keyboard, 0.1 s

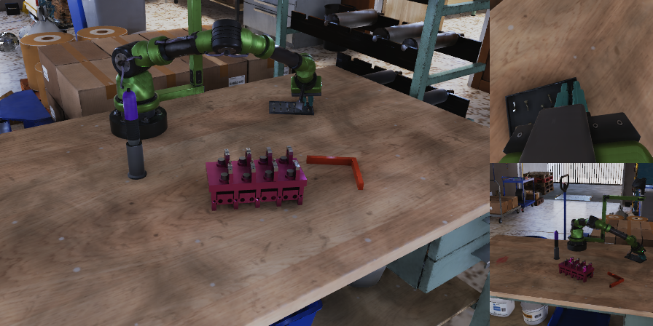R 227 607 1505, 18 76 62, 98 -11 -16, 10. Camera 631, 1 49 87, 100 -2 0

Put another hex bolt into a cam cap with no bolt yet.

> x10
